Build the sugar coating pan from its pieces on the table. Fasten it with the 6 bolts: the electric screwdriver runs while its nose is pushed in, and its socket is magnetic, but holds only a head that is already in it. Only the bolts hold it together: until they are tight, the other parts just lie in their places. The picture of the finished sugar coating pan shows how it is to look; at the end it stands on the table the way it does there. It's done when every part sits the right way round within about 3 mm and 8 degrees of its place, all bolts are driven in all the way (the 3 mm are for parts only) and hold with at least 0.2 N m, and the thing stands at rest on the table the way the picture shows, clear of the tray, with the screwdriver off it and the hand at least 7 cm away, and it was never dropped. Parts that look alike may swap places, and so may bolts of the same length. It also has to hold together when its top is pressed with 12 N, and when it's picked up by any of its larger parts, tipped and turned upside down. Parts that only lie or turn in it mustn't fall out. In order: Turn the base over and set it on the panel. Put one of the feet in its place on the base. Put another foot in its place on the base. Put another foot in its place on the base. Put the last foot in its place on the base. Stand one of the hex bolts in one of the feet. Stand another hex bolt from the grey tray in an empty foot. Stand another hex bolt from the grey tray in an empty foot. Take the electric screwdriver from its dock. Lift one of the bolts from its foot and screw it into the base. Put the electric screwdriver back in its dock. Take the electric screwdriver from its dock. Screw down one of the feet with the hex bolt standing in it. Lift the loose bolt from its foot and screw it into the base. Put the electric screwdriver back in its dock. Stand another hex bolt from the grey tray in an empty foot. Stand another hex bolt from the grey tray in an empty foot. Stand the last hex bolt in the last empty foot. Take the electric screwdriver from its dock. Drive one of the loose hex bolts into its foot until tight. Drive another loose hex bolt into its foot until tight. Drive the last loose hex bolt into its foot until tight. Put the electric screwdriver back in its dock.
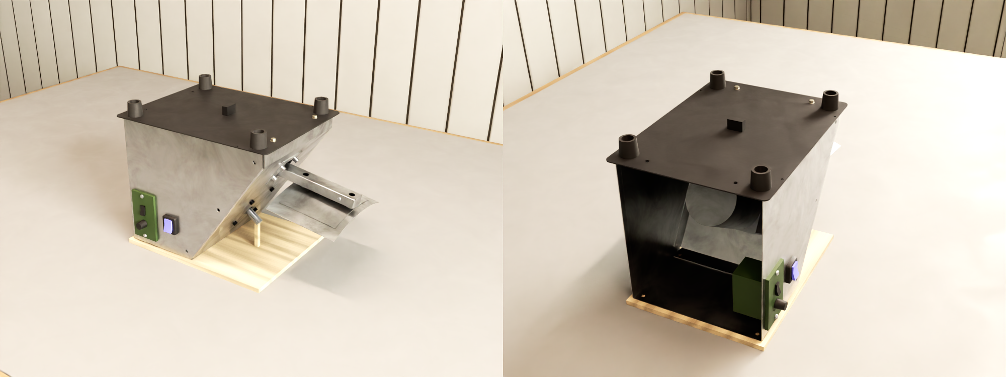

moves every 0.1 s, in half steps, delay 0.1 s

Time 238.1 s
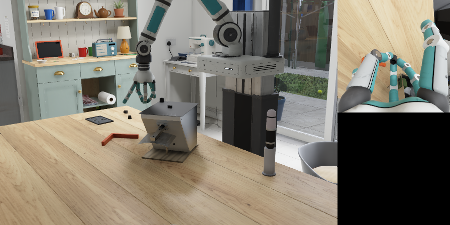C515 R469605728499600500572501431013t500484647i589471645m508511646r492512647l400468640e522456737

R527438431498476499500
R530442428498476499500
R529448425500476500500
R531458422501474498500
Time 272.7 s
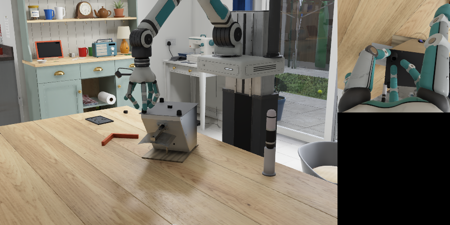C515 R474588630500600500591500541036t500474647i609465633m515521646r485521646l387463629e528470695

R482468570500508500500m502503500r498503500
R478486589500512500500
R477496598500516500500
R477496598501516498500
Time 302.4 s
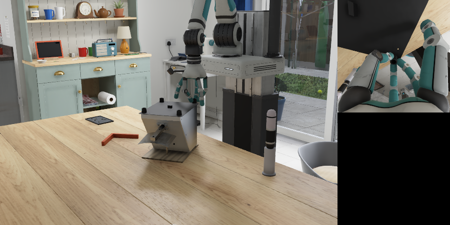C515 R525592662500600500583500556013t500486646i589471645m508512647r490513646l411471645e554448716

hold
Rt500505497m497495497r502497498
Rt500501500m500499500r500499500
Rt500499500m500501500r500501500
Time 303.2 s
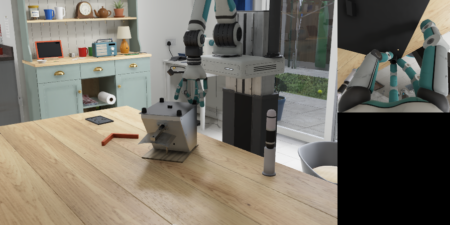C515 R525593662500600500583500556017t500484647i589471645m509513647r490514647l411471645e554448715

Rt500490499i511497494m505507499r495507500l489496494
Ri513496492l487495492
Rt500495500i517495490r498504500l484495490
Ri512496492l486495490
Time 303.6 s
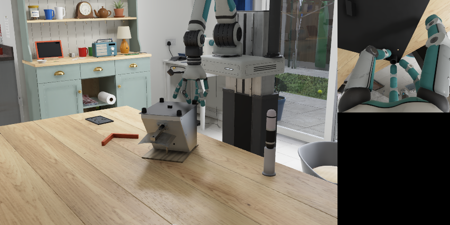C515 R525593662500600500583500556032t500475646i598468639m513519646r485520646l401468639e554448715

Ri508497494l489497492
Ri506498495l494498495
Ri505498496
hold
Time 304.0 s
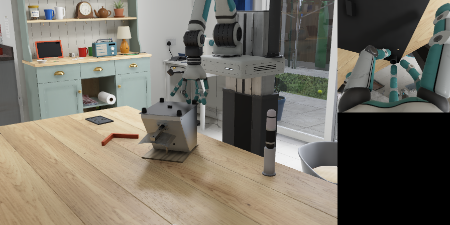C515 R525593662500600500583500556034t500475647i611464631m514520646r486520646l388464630e554448715

Rl499499498
Rl498499498
Rl497499497
hold
Rl498500498
hold
Rl498499498
hold
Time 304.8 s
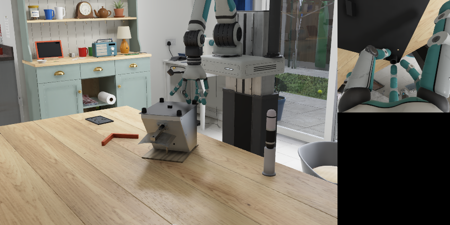C515 R525593662500600500583500556034t500475647i612463629m514520646r486520646l389464631e554448715

hold
Rl499500499
hold
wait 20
R499490504t500499500m501501500r499501500
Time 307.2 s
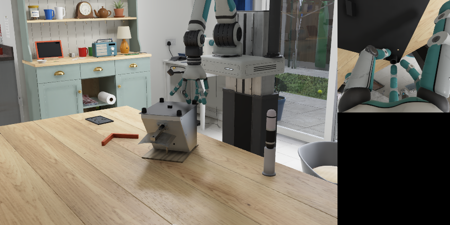C515 R525593662500600500583500556034t500475647i612463629m514520646r486520646l387463629e554448715

R499470504
R499454504
R501450503
R501462503
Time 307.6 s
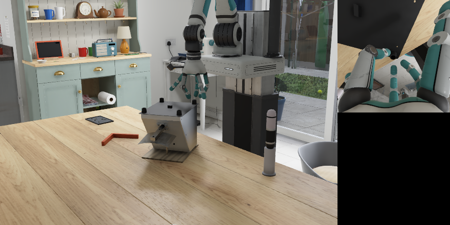C515 R525586662500600500583501556036t500474647i612463629m515521646r485521646l387463629e556446719

R500482500
hold
hold
R501498503
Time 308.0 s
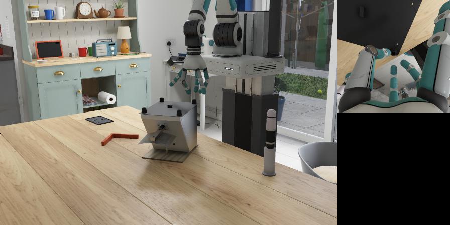C515 R525583662500600500583500556036t500474647i612463629m515521646r485521646l387463629e558445723

hold
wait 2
Rt500494502m504505502r496505502
Rt500475506m515520506r485520506
Rt500456504m525535504r475535504
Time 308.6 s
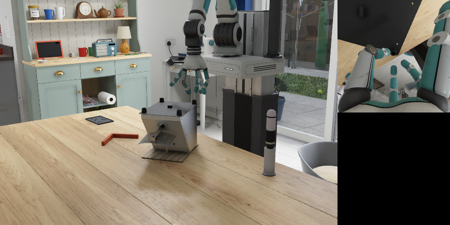C515 R525583662500600500583500556050t500466649i612463629m519527649r481527649l387463629e558445723

Rt500448499m532544499r468544499
Rt500462495m525535495r475535495
Rt500476494
Rt500489496
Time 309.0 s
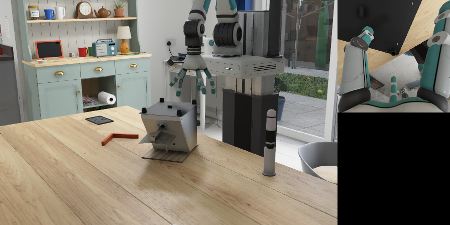C515 R525583662500600500583500556151t500416649i612463629m549568649r451568649l387463629e558445723

hold
Rm501501499r499501499
Rt500501500
hold
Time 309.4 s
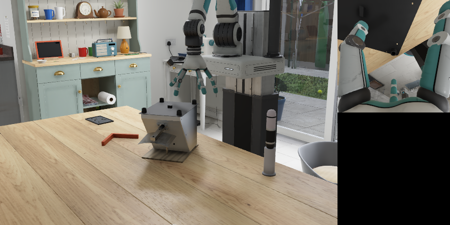C515 R525583662500600500583500556158t500409646i612463629m552572647r448572647l387463629e558445723

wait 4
R497494505t500503500m499498500r501498500
R488480514t500507500m497495500r503495500
R473470525500502500500t500510500m495493500r505493500
R451480544500508500500t500511500m494492500r506492500
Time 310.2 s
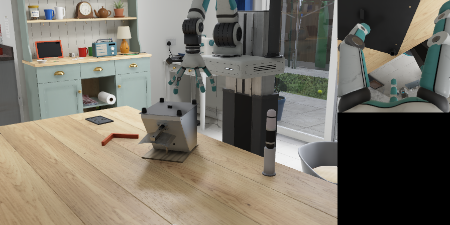C515 R523580664500600500583500556155t500415646i612463629m550569647r450569647l387463629e559445724

R432496558500512500500t500509500m494491500r506492500
R424506565500514500500t500507500m494491500r507491500
R423508566502516501500t500505500m493491500r507491500
R425506567502518501500t500505500m493491500r507491500
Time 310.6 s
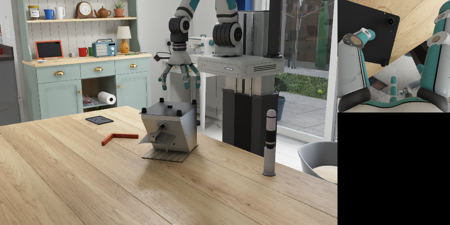C515 R509580676500600499588500548130t500427646i612463629m543559647r457559647l387463629e557444729

R425504567502520501500t500506500m493491500r507491500
R424506569502520501500t500507500m493491500r507491500
R424510569502520501500t500508500m493491500r507490500
R422512568501522503500t500508500m493490500r507490500
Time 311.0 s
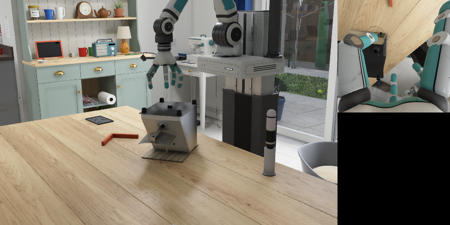C515 R490582691501600500594499533104t500435646i612463629m534547647r466547647l387463629e549445730

R424514569501524503500t500508500m493490500r507490500
R425514567502524501500t500508500m493490498r507490498
R426518566502524501500t500509500m493490494r507490494
R424524565502526501500t500510500m493490490r507490490
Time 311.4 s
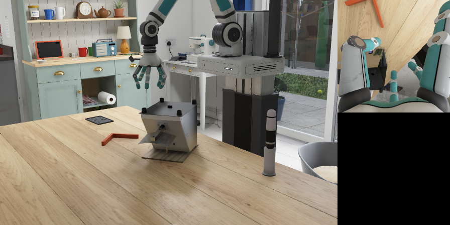C515 R476585704501600500598499518081t500444647i612463629m526536646r474536646l387463629e542447731

R426528563502526501500t500510500m494491488r506491488
R427532561502526501500t500511496m494492491r506492491
R428534562501526503500t500511492m494492495r506492495
R432536565501526503500t500511489m494491498r506491498
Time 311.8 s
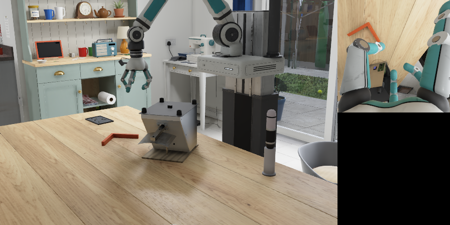C515 R460591717501600500600499498054t500457645i612463629m518525633r482525633l387463629e528453733

R434536564502526501500t500510490m494491500r506491500
R434536561502524501500t500510493m494491500r506492500
R432538560501524503500t500509497m497496500r503496500
R432538560501524503500t500508499m497497499r503497499
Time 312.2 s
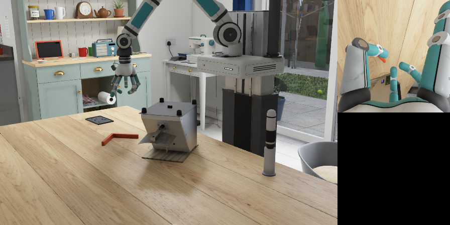C515 R445599731501600500598499479029t500470633i612463629m512515633r489516633l387464629e515461737

R432536560502524501500t500506500
R429536561502524501500t500505500
R427538561500522500500t500506500m499499500
R428538562499520502500t500505500r500499500
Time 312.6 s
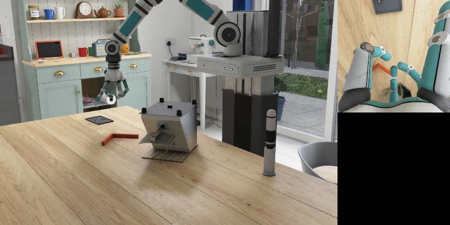C515 R429608744501600500592499462021t500478633i612463629m510514632r490514632l387464629e503472743

R431536562501520503500t500505500
R433534563501518503500t500502498m498497499r502497499l501500501
R434534561502516501500t500505495i497501503m496495496r504495496l505501504
R433534559502514501500t500501500i500500499m501500500r500500501l501500500
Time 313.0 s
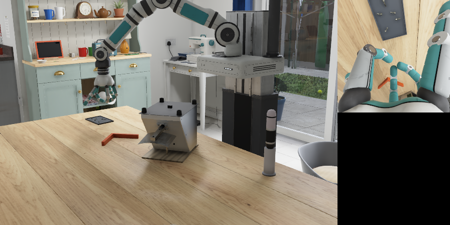C515 R412617759501600500585499448013t500484631i612463630m508511631r492511631l388464630e491491752

R440532553501512503500m502502501r499502501l499500499
R457522541501510503500m502503502
R474514528i504499496
R487506513502502501500i504499496
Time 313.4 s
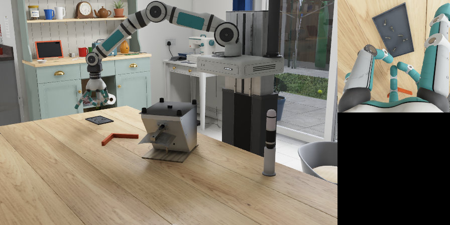C515 R402623768501600500581499442015t500484632i609464633m509512632r491513632l387463629e487503756

R495502504
R499498502
hold
hold
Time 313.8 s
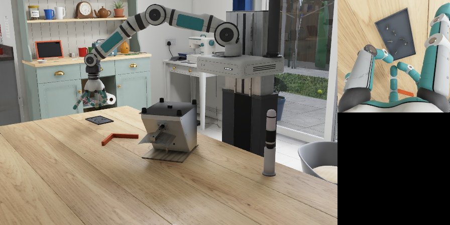C515 R400624769501600501581500442016t500484632i609464632m509513632r491513632l387464629e486506756

hold
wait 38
R505500496499498502500
R508510488499490502500
R514524480500478500500
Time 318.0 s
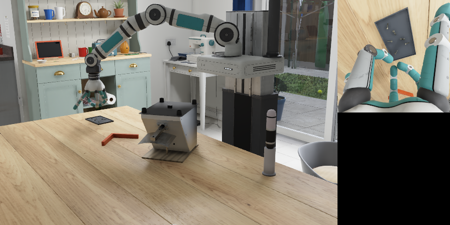C515 R401624769500600500582500443016t500484632i609464632m509513632r491513632l387464629e486506756

R517542471500464500500
R519550469499458502500
R515542479499470502500
R510528490500486500500
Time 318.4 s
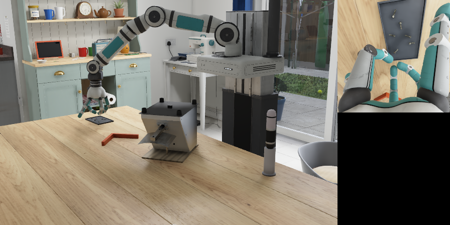C515 R404634762500600500594500467016t500484632i609464632m509513632r491513632l387464629e484509754

R505516496
R503506499
R503500499
R504498498
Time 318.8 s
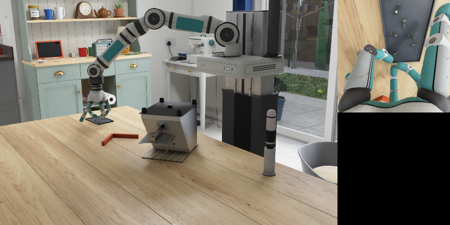C515 R404637762500600500595500469016t500484632i609464632m509513632r491513632l387464629e484511754

hold
hold
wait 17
R501506503
R502518508500498500500
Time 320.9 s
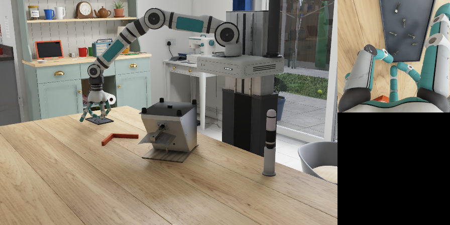C515 R404637762500600500595500469016t500484632i609464632m509513632r491513632l387464629e484511753

R502524511
R502518508
R502514504
R502510501
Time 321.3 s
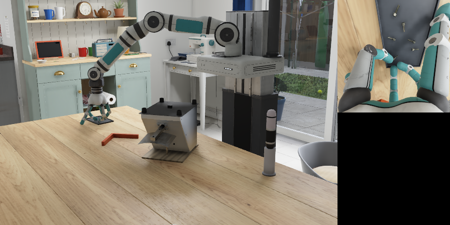C515 R404641764500600500595499469016t500484632i609464632m509513632r491513632l387464629e483515754

R500508500
R500508500
R503506499i505498495
Ri505498495
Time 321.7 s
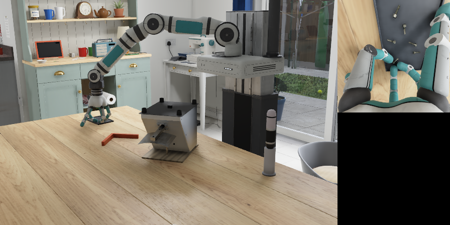C515 R404644764500600500595500469016t500484632i610464631m509513632r491513632l387464629e483517754

R503502499i505498495
Ri505498495
Ri501500498r499501501
Ri499501501r499501502
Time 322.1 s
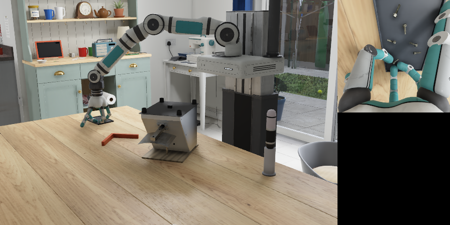C515 R404644764500600500595500469015t500484632i614463628m509513632r491512631l387464629e483517754

Ri498501502
hold
Rr498501502
hold
Rr498501502
Rt500502500m499498500r500499501
Rt500505500m497496500r502497501
hold
Rt500505500m497496500r503497500
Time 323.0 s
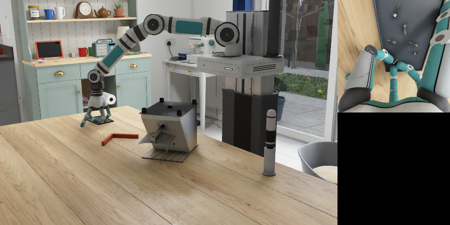C515 R404644764500600500595500470012t500486632i613463629m508511632r492511632l387464629e483518755

Rt500505500m497496500r503496500
Rt500505500m497496500
Rt500501500m499500500r503496500
Rt500501499i499500501m498500499r501499499
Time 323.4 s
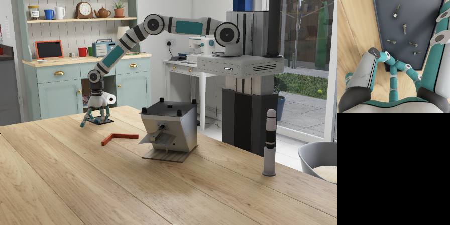C515 R404644764500600500595500469003t500492633i613463629m506507633r494508633l387464629e483517755

Rt500503497i495501504m497498497r502498497l505501504
Ri494502505l506502505
Ri494502505m499498499l506502505
R503500499t500502499i494502505m499498499l506502505
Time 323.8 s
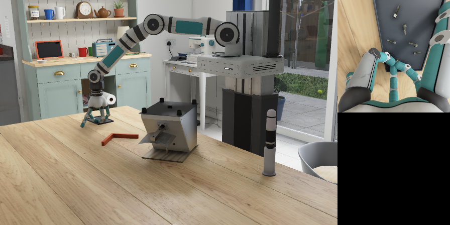C515 R404644764500600500595500469002t500492632i612464630m506507632r494508632l390464632e483517755

Ri494502505l506502505
Rl506502505
R503496499i494502505l506502504
R503492499m500498499l506502504
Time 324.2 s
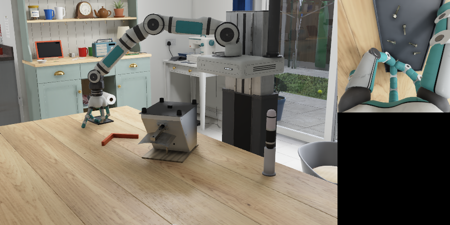C515 R404644764500600501595500469002t500492632i610464631m506507632r494508632l396466636e483517754

R503486499i494502505
R504482498i494502505l505502503
R501478498i494502505
R501478498i494502504l503501502
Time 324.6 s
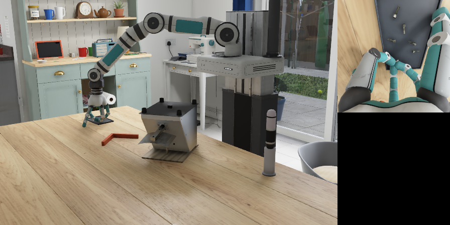C515 R404642764500600500595500469002t500492632i605466636m506507632r494508632l401468640e483515754

R502484501
Rt500502498i497501502
R503496499i496501502
hold
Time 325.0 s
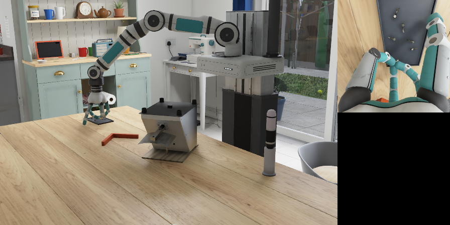C515 R404639764500600500595500469002t500492632i599468640m506507632r494508632l404469642e484513755

Rm501498499
hold
hold
hold
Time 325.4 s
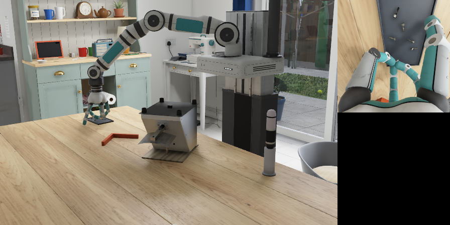C515 R404639764500600500595500469002t500492632i595469642m506507632r494508632l404469642e484513754

Rm500498500
hold
Rr502497498
hold
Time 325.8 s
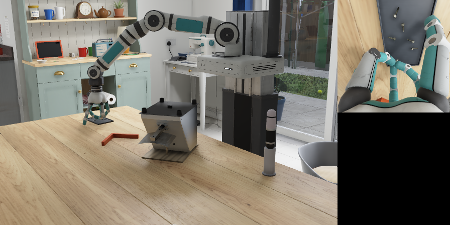C515 R404639764500600500595500469002t500492632i595469642m506507632r494508632l404469642e484513754

Rr502497497
hold
hold
hold
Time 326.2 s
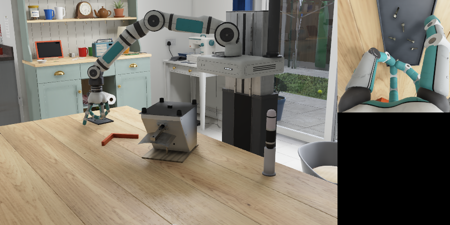C515 R404639764500600500595500469002t500492632i595469642m507507632r494507633l404469642e484513754

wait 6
R503496499
R506478495
R512456486502502501500
R526444465502506501500
R542446442500510500500
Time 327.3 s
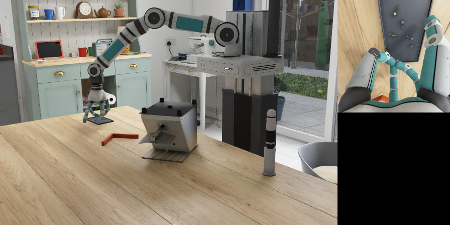C515 R405635763500600500595500469002t500492632i595469642m507507632r494507633l404469642e485508754

R548448429500514500500
R550450430500516500500
R553450430498516499500
R554450428498518499500
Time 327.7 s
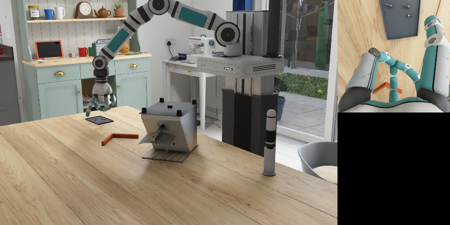C515 R414624749499600501592501460002t500492632i595469642m507507632r494507633l404469642e490492746

R554450428500520500500
R552452427500522500500
R553452425499522497500
R551452426499522497500m497499498
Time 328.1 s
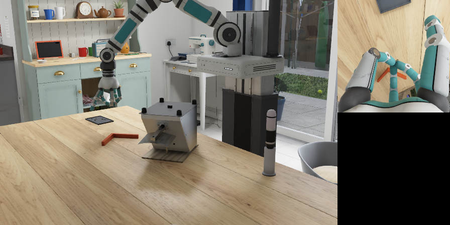C515 R426614733499600501585501447002t500492632i595469642m507507632r494507633l404469642e498478738

R550452427498524499500
R550452430498526499500m498499499
R550450430500526500500
R551450428500526500500r502497497
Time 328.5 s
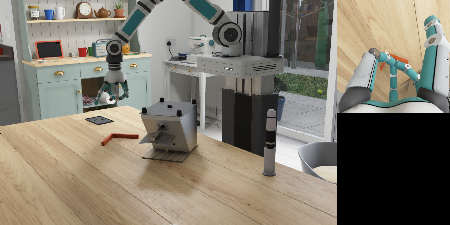C515 R436603717499600501573501432001t500492632i595469642m506507632r494507632l404469642e508469731

R552452427498526499500
R553452430498526499500
R553454430499526497500
R552458427499526497500m499498499
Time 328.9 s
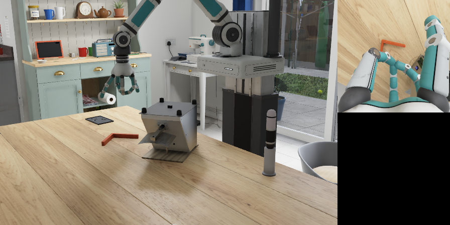C515 R447593701499600501559501419001t500492632i595469642m506507632r494507632l404469642e518461726

R552464424500526500500
R552470424500526500500
R555478423498528499500
R556484425498528499500
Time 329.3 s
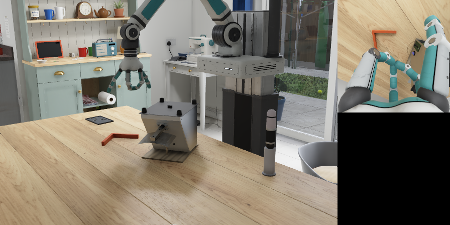C515 R459585685499600502541502409001t500492632i595469642m506507632r494507632l404469642e527456721

R556488425498526499500
R556492425498524499500m500498499
R556496422498524499500
R557500420498524499500
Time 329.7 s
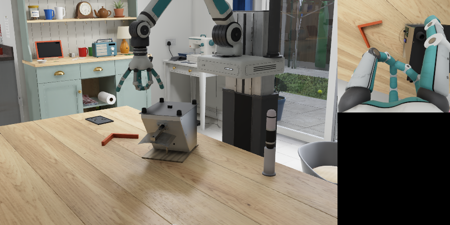C515 R471583667500600501522501403001t500492632i595469642m506507632r494507632l404469642e533455715

R558502418498524499500
R559502417500522500500
R559502417500520500500
R559500417498520499500
